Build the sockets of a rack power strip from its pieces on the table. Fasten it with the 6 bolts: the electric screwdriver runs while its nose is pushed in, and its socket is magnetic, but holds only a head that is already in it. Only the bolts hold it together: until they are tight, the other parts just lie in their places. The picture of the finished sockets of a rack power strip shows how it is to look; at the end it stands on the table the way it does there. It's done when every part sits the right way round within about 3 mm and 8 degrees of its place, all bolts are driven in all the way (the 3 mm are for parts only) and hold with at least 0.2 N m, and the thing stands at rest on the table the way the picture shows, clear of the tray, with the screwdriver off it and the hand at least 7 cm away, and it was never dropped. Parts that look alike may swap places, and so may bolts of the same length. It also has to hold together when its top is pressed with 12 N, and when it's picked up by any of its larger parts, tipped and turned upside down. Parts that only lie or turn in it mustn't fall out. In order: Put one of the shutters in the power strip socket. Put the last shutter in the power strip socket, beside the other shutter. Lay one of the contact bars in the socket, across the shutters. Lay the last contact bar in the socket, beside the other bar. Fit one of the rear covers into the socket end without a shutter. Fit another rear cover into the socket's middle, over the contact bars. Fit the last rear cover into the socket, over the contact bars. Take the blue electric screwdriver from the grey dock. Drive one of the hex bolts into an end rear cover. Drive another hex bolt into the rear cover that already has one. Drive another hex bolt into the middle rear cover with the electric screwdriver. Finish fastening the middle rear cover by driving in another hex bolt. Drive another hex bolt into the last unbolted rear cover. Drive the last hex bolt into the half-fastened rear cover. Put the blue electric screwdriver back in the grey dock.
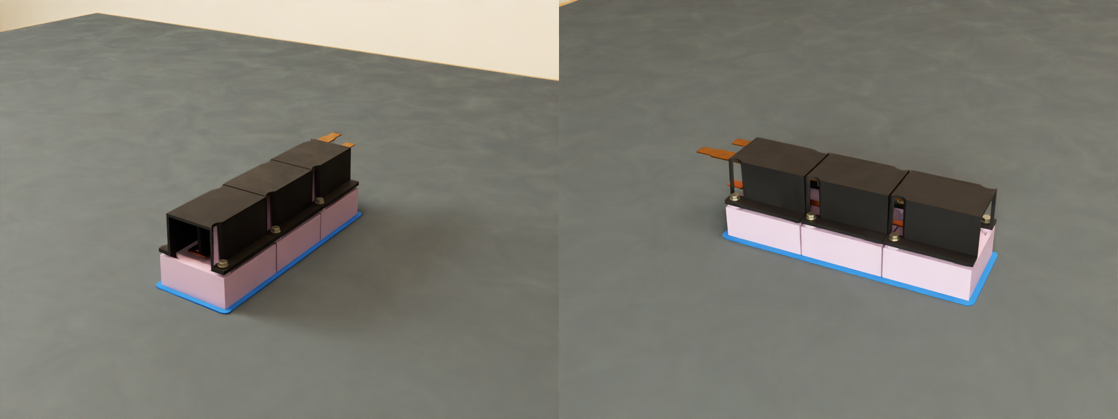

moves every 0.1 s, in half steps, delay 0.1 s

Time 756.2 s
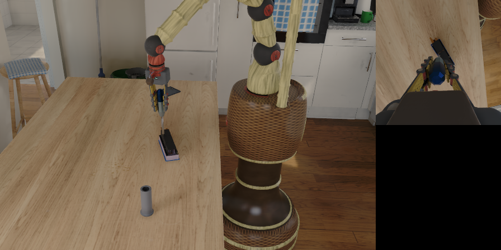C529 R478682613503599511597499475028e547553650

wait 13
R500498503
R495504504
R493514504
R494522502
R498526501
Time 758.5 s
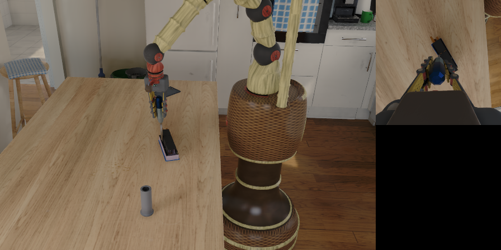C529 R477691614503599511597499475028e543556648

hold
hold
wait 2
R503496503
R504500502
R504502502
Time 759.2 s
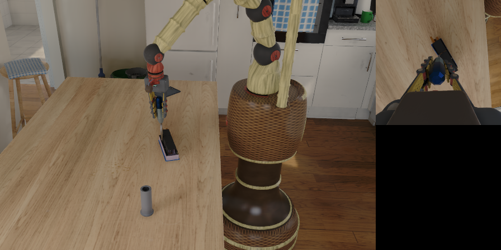C529 R477691614503599511597499475028e543556648

R501502502
R501500502
R501498502
R501498502
R501500502
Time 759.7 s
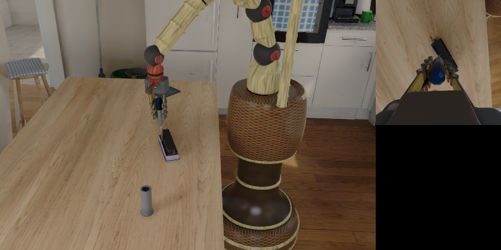C529 R477692614503599511597499475028e542557648

R504500502
R501496502500500500500
hold
hold
hold
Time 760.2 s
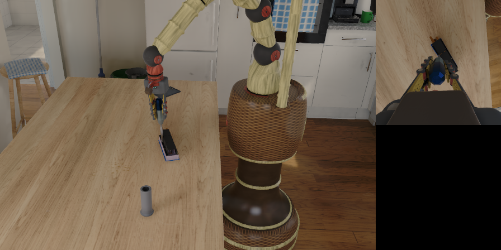C529 R477693614504599511597499475028e542557648

hold
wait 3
R504496502
R505498503
hold
R505498503
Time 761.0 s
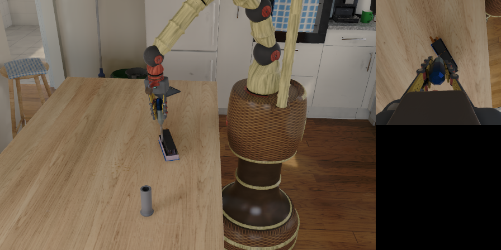C529 R477693614503599511597499475028e542557648

R504498502
R503496497
R502498499
R498498501
R498498504497500500500
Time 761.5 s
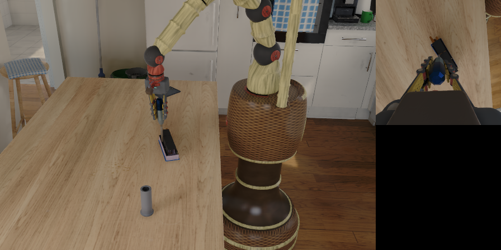C529 R477693614504599512597499475028e542557647

R501498507
R505498506
R507498505
R506498500
R503498497
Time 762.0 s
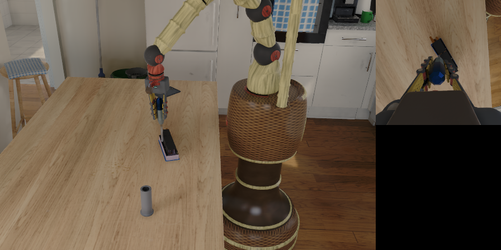C529 R477693614503599510597500475028e543557648

R500498497
R499498498
R498498501
hold
R503498503
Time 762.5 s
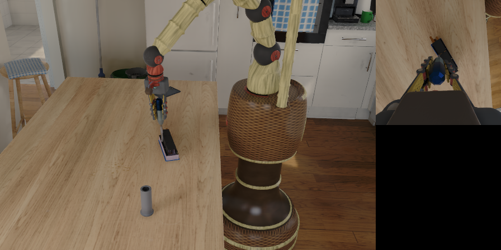C529 R477693614504599512597499475028e542557648

hold
hold
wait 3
R501500502
R501502502
hold
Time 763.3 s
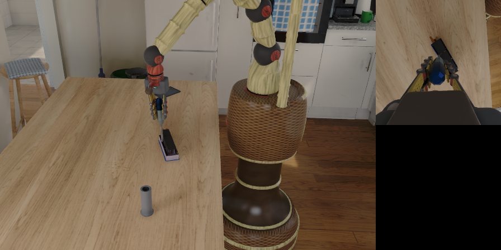C529 R477693614504599511597499475028e542557648

R501502502
hold
R501502502
hold
R503502503
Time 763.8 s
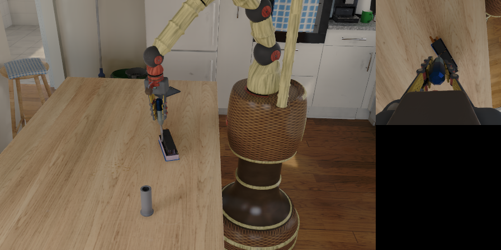C529 R477693614504599511597499475028e542558647

hold
R501502502
hold
R501504502
hold
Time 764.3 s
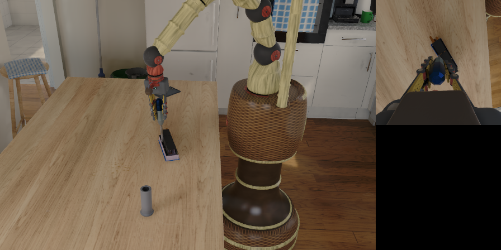C529 R477693614504599511597499475028e541558647

hold
hold
hold
hold
hold
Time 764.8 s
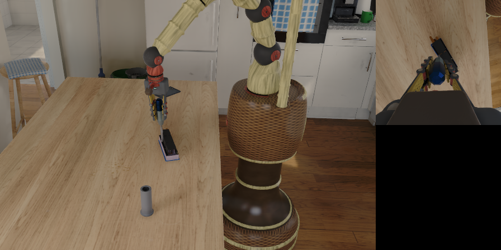C529 R477693614504599511597499475028e541558647

hold
R501504502
hold
R501502502
hold
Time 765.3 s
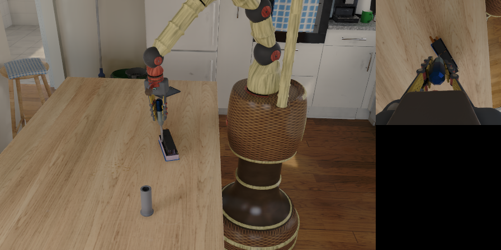C529 R477694614504599511597499475028e541558647

hold
hold
R501502502
hold
hold
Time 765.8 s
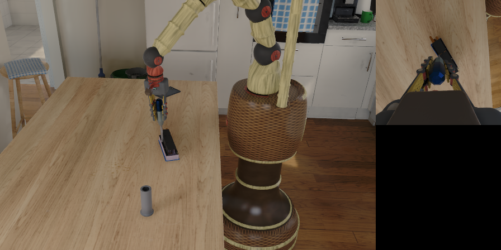C529 R477694614504599511597499475028e541558647

hold
hold
Re499512498
hold
R503502503
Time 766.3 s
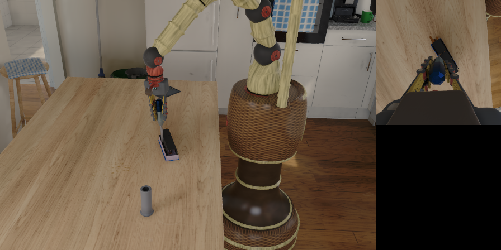C529 R477694614504599511597499475028e542559648

hold
hold
R501502502
R501504502
hold
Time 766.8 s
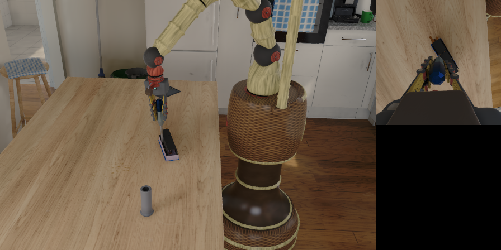C529 R477694614504599511597499475028e542559648

hold
hold
hold
hold
R501504502
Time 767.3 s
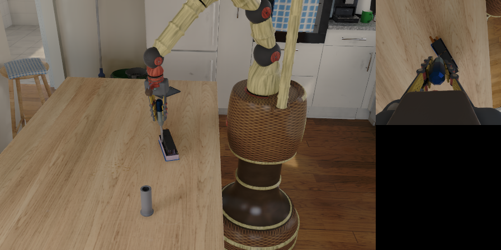C529 R477694614504599511597499475028e542559648

hold
hold
hold
hold
hold
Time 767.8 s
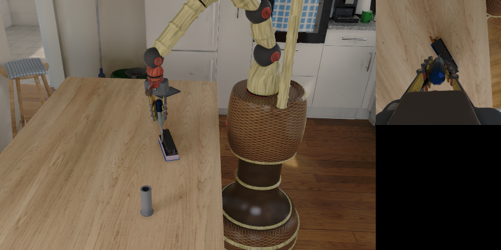C529 R477694614504599511597499475028e542559647

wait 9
R500502503500500500500
R497500503500500497500
R492500499502500493500
R485500497502500487500
R478502495504500481500
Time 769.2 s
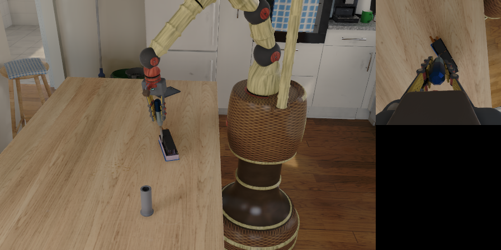C529 R474694613513598513596491475028e537562646

R471504493506500476500
R467506492506500474500
R465502493506500474500
R472492495504500481500
R479480497502500490500
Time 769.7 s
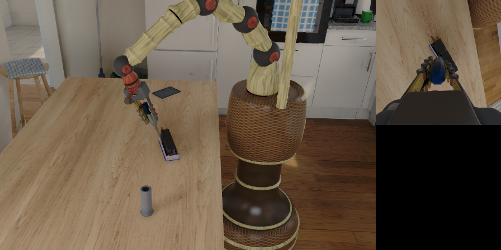C529 R465695611536591520592469474028e520579640

R489466499500500497500
R503462503498500501500
R511462504496500508500
R524462506496500517500
R536464512494500526500
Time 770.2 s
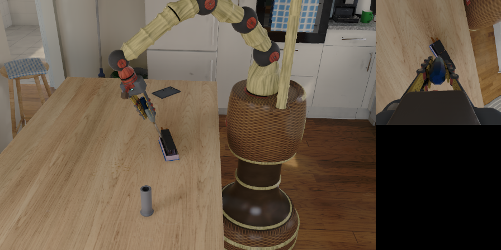C529 R466687611531593518593474475028e525572642

R545470517493500532500
R548476517490500532500
R542484512494500526500
R526490509496500519500
R514494504498500510500
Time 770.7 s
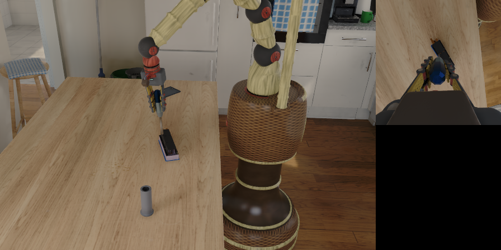C529 R477683614505599512597498476028e545555650

hold
hold
hold
hold
hold
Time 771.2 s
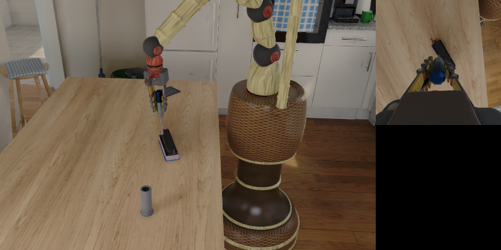C529 R477683614504599511597499476028e546554650

hold
hold
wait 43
R502494506500498500500
R501492517500494500500
R502488533498488501500
